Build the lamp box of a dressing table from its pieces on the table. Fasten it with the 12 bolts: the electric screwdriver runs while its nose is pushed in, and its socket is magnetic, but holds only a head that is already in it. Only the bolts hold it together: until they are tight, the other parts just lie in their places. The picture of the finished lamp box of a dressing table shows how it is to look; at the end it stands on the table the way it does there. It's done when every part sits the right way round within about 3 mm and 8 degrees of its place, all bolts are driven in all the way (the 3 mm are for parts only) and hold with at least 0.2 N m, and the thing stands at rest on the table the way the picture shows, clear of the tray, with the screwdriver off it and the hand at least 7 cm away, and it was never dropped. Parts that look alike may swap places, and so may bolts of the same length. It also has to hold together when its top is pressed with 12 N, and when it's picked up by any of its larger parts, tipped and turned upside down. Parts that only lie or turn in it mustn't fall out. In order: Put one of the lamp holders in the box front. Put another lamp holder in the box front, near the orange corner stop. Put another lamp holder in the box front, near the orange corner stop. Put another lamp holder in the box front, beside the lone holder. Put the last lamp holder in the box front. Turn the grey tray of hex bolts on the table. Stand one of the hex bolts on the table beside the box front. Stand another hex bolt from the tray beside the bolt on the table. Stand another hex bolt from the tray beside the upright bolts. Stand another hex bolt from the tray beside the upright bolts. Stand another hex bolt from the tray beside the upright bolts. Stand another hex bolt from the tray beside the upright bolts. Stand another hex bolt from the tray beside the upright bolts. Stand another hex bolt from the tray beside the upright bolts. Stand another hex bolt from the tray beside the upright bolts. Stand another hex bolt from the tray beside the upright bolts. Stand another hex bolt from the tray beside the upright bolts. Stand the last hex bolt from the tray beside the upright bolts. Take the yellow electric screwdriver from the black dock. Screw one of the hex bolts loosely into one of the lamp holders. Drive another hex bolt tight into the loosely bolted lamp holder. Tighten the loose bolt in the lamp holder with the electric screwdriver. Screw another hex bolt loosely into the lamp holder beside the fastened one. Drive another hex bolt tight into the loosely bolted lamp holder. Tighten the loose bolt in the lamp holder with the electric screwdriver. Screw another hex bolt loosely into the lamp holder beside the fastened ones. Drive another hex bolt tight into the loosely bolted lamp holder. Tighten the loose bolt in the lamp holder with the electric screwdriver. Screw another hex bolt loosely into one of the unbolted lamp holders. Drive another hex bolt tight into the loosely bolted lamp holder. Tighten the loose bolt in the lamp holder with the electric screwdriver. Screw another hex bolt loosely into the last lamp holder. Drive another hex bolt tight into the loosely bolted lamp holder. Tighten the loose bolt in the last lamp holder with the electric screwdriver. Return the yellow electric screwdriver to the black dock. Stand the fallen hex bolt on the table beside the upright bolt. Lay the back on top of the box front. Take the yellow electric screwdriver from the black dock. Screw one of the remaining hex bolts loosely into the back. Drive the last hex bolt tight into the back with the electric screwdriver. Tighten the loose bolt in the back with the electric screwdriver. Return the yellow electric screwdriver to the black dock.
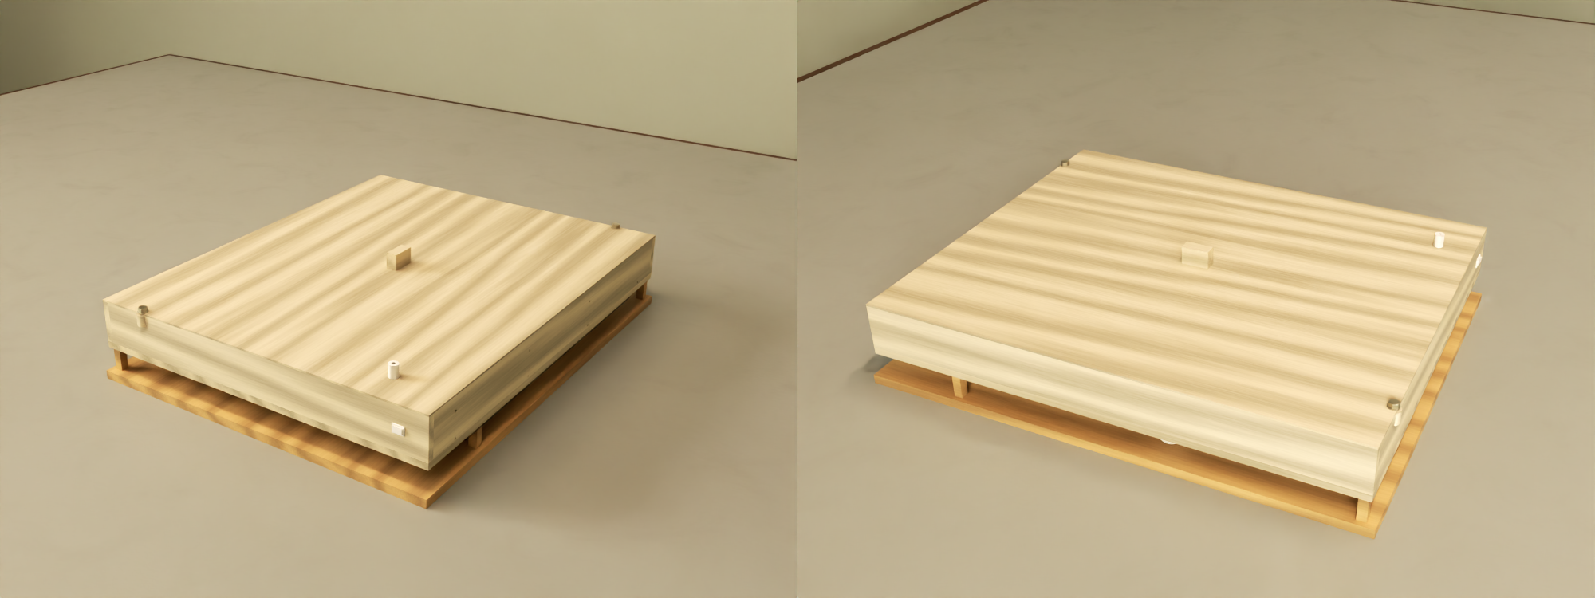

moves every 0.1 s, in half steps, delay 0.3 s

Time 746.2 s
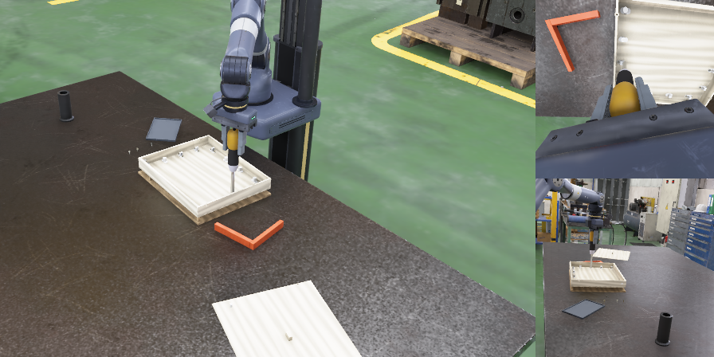C533 R489724630500600500412500548036e495648713

hold
hold
hold
hold
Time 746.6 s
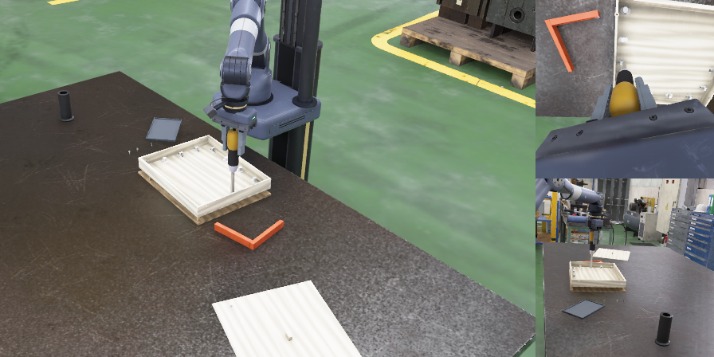C533 R489724630500600500412500548036e495648713

hold
hold
hold
R500504502500502500500
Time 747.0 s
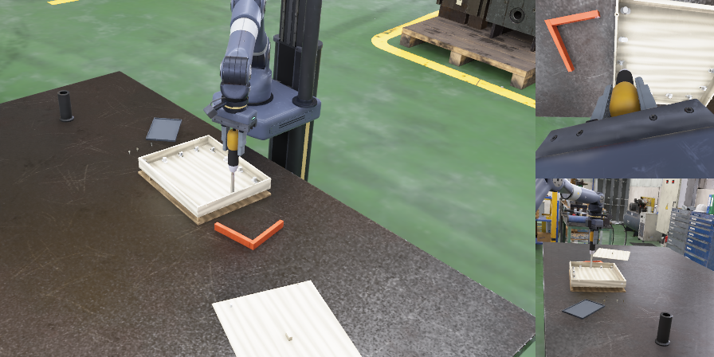C533 R489725630500600500412500548036e495648713

hold
hold
hold
hold
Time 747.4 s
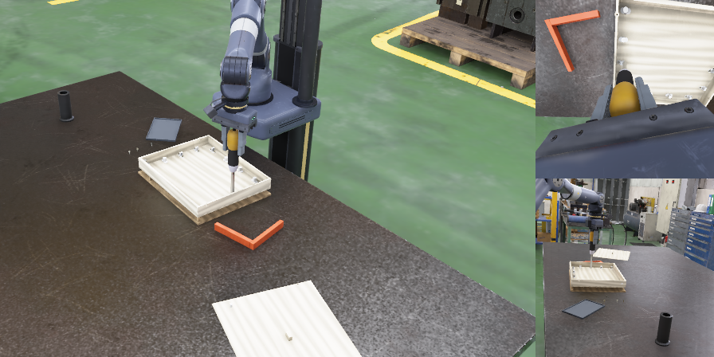C533 R489725630500600500412500548036e495649713

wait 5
R500502502
R500498502
R500496502
R499496504
R499496504500494500500
R500496502500490500500
R500494502500492500500
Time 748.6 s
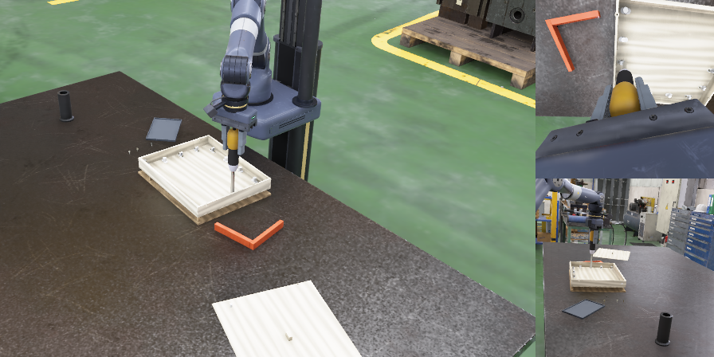C533 R490724630500600501412500548036e495648713

hold
R499492504
R499490504
hold
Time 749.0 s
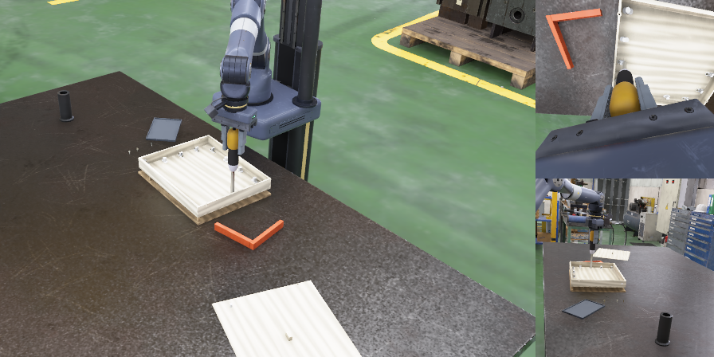C533 R489724630500600501410500543036e495648713

hold
hold
hold
R501496502
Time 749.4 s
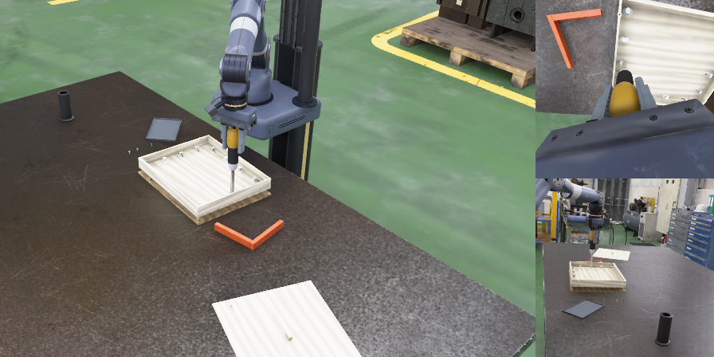C533 R489723631500600500410500543036e494648714

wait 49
R500494502
R500492502
R500482502
R499470504
R494456509
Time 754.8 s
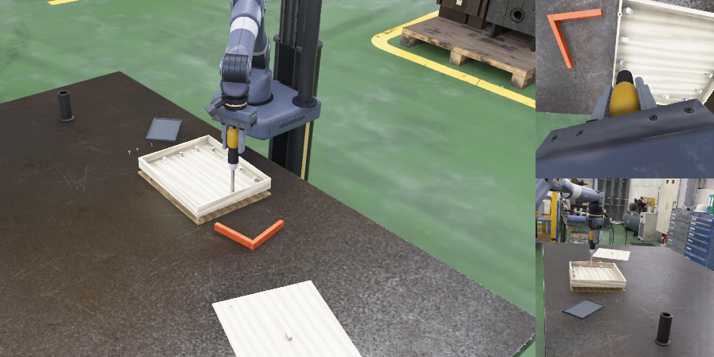C533 R489723630500600500410500543036e495648714

R485442519500502500500
R466442539500504500500
R444460563500506500500
R427478579500508500500
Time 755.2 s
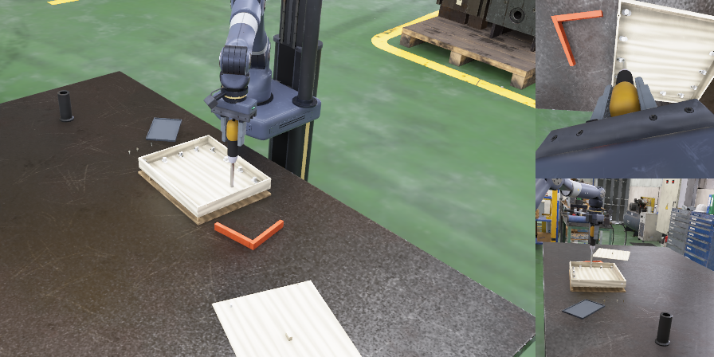C533 R488716631500600501410500543036e494647715

R427490581500508500500
R427498581500508500500
R425500583500508502500
R425502583500508502500
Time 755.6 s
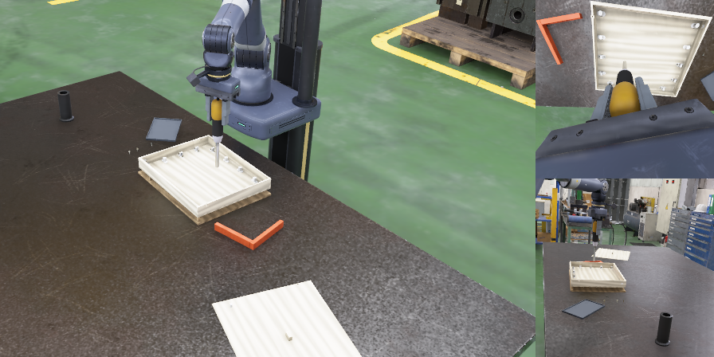C533 R476709645500600500412500548036e490637726

R425504581502508500500
R425506583502508500500
R425506583500508500500
R427506581500508500500
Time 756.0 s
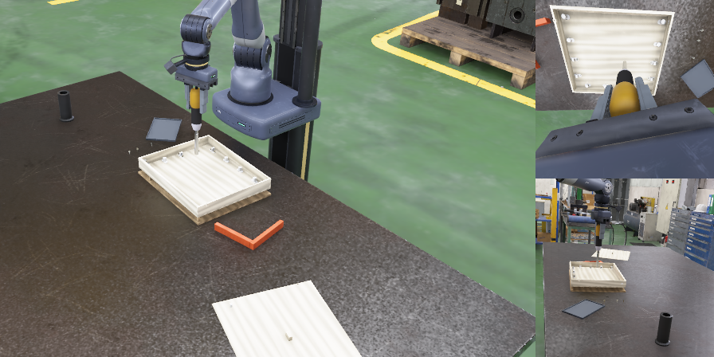C533 R460710662500600500415500553036e486630739

R425508581500508500500
R427510581502508500500
R427514581502508500500
R430520576500508502500
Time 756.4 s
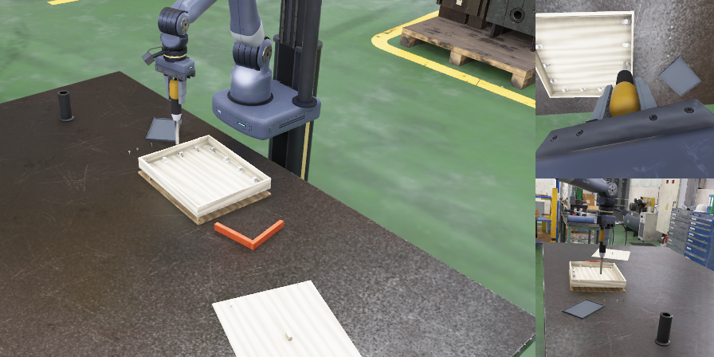C533 R444712680500600500418500558036e483626749

R434524570500508502500
R447526557
R461530542502504500500
R477528525
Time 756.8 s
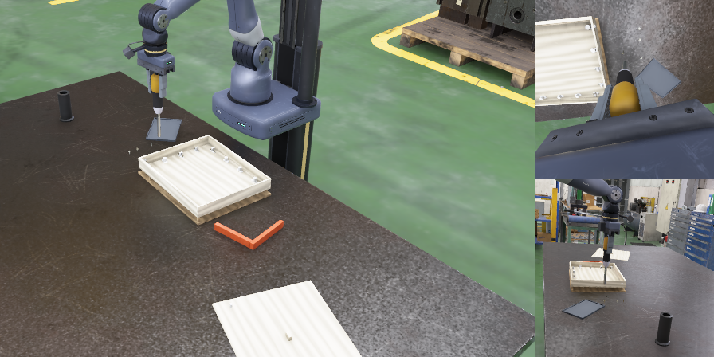C533 R428717697500600500422500563036e479625756

R491522512
R497514505
R499506504
hold
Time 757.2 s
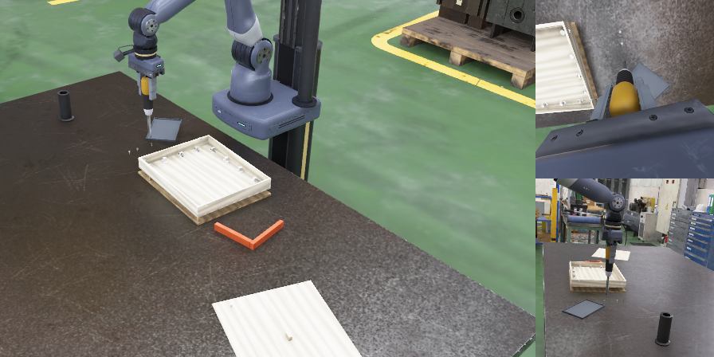C533 R420723705500600501424499564036e475626757

R501498502
hold
hold
hold
hold
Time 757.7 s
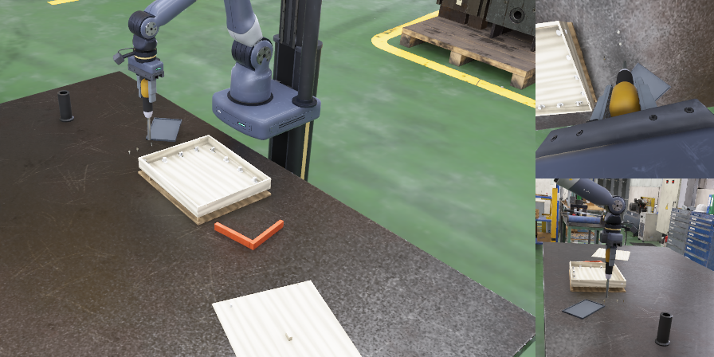C533 R420725705500600501424499565036e474626756

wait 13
R501500502
R505502503
R507504504
R507504506
R505504505
R503504503
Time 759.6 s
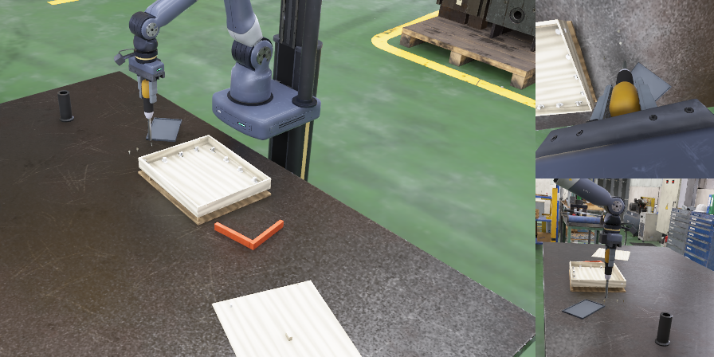C533 R421726706500600501424499565036e474626756

R502502500
R500502500
hold
hold
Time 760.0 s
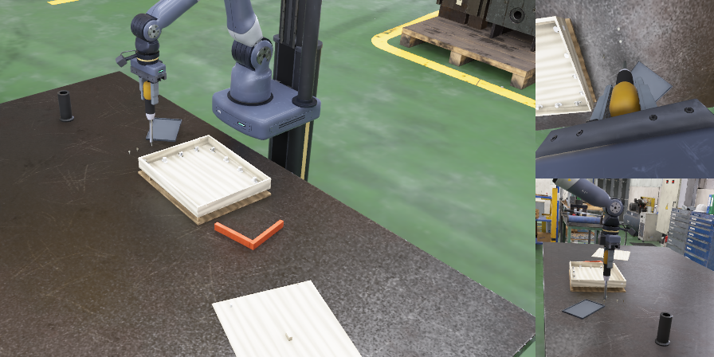C533 R422727706500600501424499565036e474626757

R501498502
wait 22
R500500502
R499506504
R499506504500490500500
R501502502500474500500
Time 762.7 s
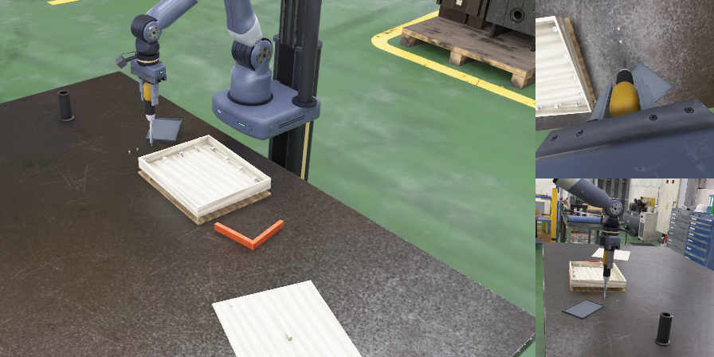C533 R422728706500600501424499565036e474626756

R502502500500454500500
R502502500500436500500
R501500502500424500500
R501500502500418500500
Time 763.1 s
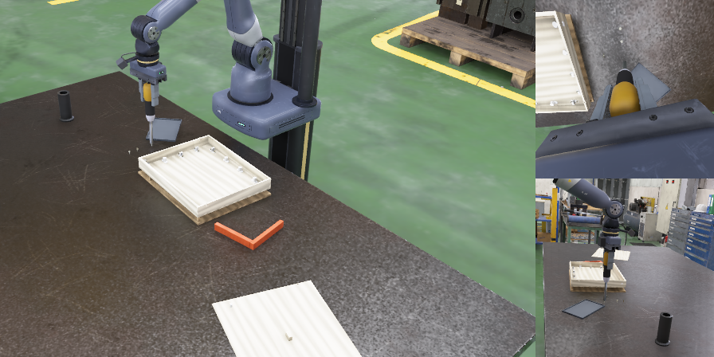C533 R422729706500600500418499557036e474626756

R501498502500418500500
R501498502500416500500
R501498502500416500500
R500498502500412500500
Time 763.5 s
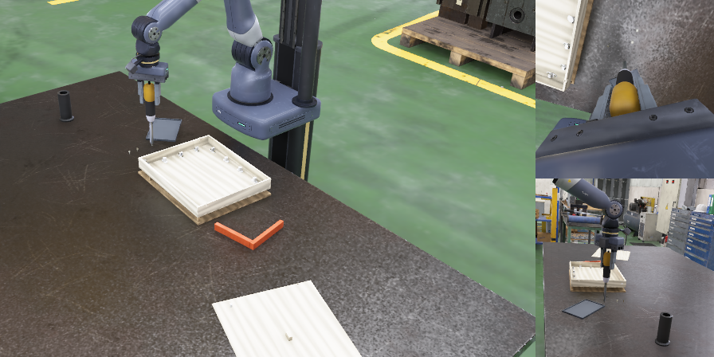C533 R422729706500600500400500507036e474626756

R500498502500412500500
R500498502500412500500
R500498502500416500500
R500498502500416500500
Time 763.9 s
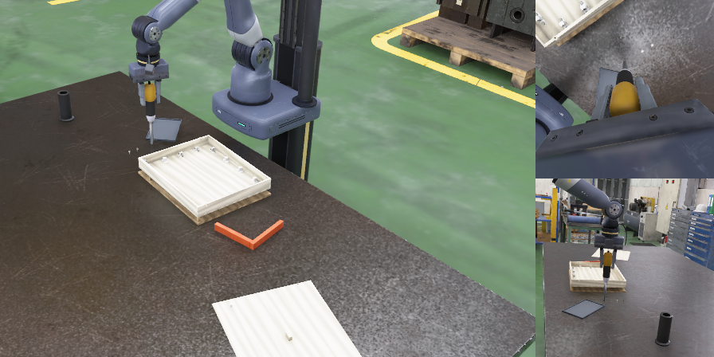C533 R422729706500600500416500446036e474626756

R500498502498416500500
R500498502498420500500
R501498502500422502500
R501498502500426502500
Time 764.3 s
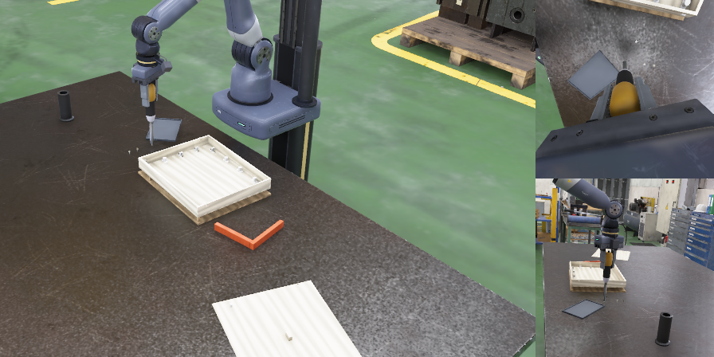C533 R422729706500600500467500406036e474626756

R501500502500448500500
R500502502500480500500
R500502502500496500500
hold
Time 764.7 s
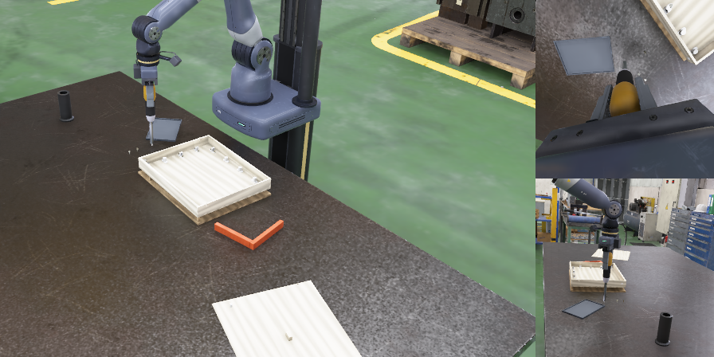C533 R422729707500600500525500403036e474626756

hold
hold
hold
hold
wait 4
